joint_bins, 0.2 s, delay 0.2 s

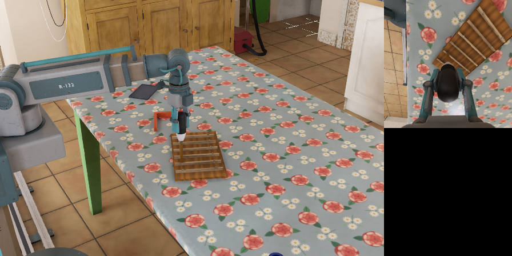R joints 27 97 32 32 1 -97 47, 516 -231 169, 0 1 -100, 96 28 1, 36. Torso joints 605. Base. Camera -124 -1386 914, 44 75 -50, 86 -52 -2

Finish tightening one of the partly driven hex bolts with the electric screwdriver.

128 128 128 128 128 128 128 54 128 128 128 128
